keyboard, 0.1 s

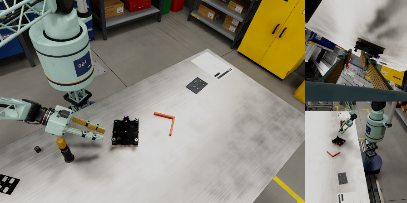R -185 914 533, 92 39 -7, -3 26 97, 40. Base. Camera 1011, 7 76 64, 100 -9 0

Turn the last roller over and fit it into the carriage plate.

> a5 f1 w1 k3 q2
